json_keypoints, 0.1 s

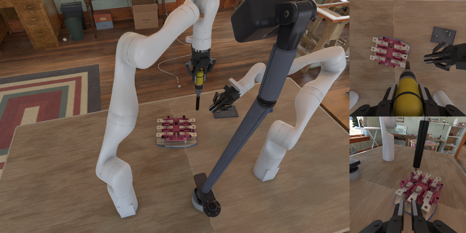R 384 -183 170, -24 89 -39, 95 30 9, 11. L 374 -83 396, 0 -1 -100, 0 -100 1, 35. Camera -408 223 989, 68 -17 -71, -25 -97 -1
{"right": {"points": [413.0, -289.3, 216.7, 369.7, -187.2, 168.6, 399.1, -178.0, 171.4]}, "left": {"points": [374.0, -81.8, 516.1, 373.9, -110.8, 396.5, 373.9, -55.6, 395.8]}}

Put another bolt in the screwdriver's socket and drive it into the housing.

{"right": {"points": [440.4, -313.9, 228.1, 401.0, -227.0, 153.6, 429.0, -215.0, 159.3]}, "left": {"points": [404.3, -58.3, 481.1, 404.1, -69.8, 361.3, 404.1, -49.8, 361.0]}}
